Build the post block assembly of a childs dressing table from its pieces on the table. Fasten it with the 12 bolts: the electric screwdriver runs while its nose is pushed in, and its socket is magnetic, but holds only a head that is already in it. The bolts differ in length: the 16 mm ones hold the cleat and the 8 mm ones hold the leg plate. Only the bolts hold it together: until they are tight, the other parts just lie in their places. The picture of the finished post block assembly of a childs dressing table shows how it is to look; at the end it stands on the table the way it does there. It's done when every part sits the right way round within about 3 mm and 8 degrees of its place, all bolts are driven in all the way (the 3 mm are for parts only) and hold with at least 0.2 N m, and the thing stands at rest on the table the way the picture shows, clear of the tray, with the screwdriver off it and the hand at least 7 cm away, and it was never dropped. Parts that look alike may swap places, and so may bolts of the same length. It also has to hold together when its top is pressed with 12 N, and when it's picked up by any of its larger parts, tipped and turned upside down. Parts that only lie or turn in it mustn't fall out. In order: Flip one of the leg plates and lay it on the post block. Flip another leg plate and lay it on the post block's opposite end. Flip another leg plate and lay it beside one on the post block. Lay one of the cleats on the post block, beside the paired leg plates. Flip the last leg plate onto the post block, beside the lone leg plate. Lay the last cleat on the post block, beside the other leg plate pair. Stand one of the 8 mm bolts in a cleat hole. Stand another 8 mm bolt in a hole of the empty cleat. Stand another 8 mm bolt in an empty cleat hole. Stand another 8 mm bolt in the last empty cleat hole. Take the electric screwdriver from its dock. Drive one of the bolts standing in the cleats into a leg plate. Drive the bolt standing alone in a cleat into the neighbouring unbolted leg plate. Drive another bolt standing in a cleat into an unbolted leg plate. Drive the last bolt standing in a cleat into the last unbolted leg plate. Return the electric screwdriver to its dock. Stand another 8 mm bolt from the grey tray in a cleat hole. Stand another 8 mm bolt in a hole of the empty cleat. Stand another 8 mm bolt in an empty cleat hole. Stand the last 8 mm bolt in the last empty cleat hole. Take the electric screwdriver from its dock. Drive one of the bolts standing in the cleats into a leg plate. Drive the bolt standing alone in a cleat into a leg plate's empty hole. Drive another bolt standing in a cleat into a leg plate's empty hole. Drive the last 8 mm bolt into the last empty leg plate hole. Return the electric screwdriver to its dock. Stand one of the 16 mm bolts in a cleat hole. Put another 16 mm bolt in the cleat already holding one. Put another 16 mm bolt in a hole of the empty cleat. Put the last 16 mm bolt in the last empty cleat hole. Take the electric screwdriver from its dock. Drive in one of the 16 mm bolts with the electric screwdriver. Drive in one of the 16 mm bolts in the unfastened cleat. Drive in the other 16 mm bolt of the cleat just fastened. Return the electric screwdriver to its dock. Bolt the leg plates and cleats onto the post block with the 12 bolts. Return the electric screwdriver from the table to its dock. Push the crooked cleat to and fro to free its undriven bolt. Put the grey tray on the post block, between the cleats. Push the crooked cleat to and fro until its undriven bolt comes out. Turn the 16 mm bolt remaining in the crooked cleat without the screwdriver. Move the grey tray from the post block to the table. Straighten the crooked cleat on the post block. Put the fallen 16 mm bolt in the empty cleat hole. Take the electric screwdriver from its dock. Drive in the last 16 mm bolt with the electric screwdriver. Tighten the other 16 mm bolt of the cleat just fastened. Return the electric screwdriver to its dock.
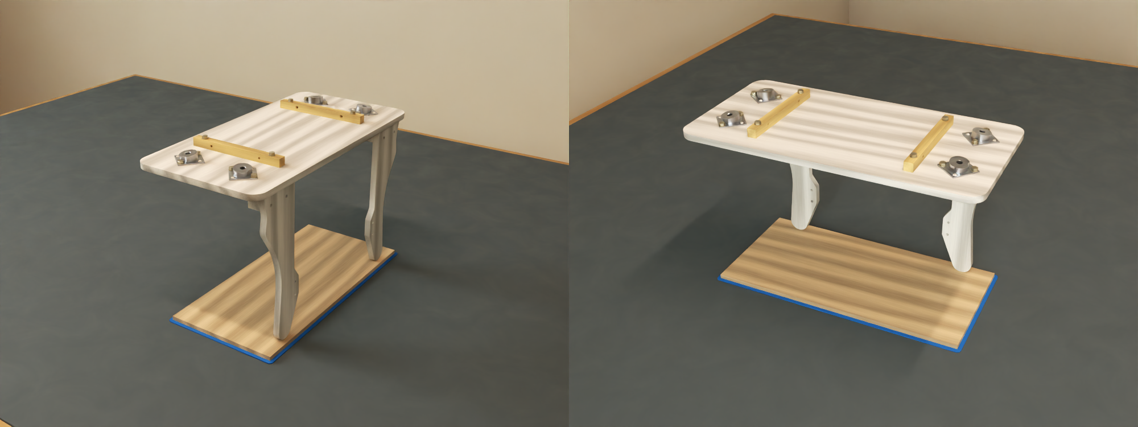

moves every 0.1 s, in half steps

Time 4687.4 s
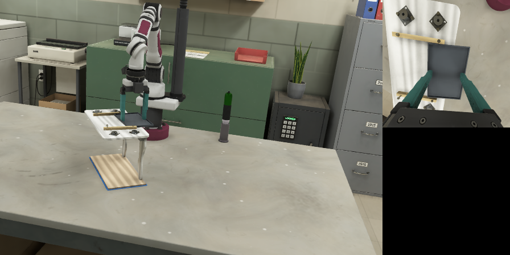C519 R457617610500600501588500548070

hold
hold
hold
hold
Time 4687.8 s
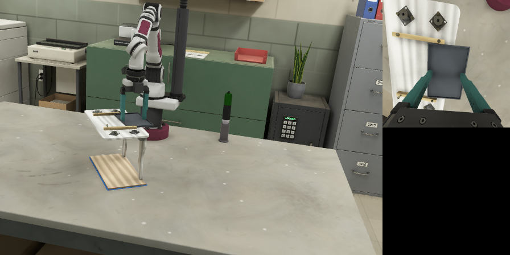C519 R457617610500600501588500548070

hold
hold
hold
hold
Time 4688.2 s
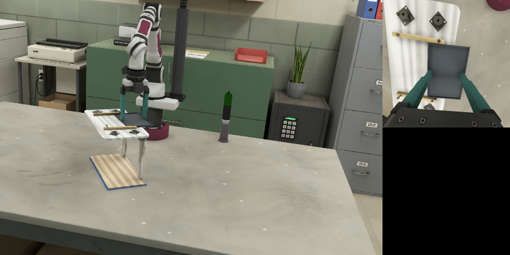C519 R457617610500600501588500548070

hold
hold
hold
hold
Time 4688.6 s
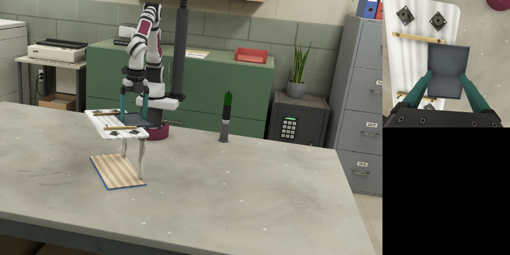C519 R457617610500600501588500548070

hold
hold
hold
hold
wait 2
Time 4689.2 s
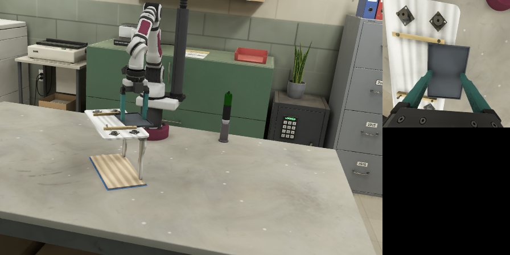C519 R457617610500600501588500548070

hold
hold
R499500498500496500500
R498500497500494500500
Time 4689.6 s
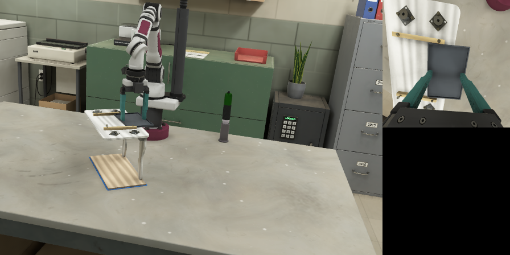C519 R457617610500600501588500548070

R495500496500492500500
R493500498500490500500
R492500499500490500500
R494498499500492500500
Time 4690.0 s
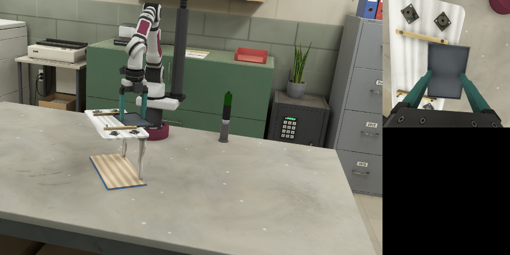C519 R456617610500600501585500552070

hold
hold
hold
hold
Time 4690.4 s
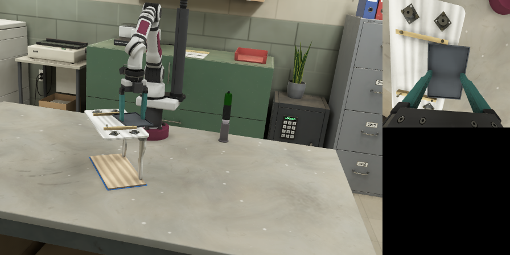C519 R456617610500600501585499552070

hold
hold
hold
hold
